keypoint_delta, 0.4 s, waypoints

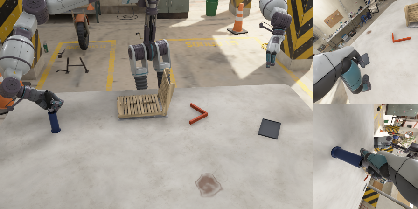R -459 828 1223, 82 46 -34, 27 21 94, 0, tips 85 118 96, 31 56 100, 7 50 88. L 622 736 1538, 0 100 0, 32 0 95, 16, tips 24 -33 133, 26 -84 135, 9 -55 93. Base. Camera 966, 0 54 84, 100 0 0

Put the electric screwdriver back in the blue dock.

R501498497501497500501497500t498500502i500509497m501517513 L501496499500499494503499502t500500500i500500500m500500500 B500500500
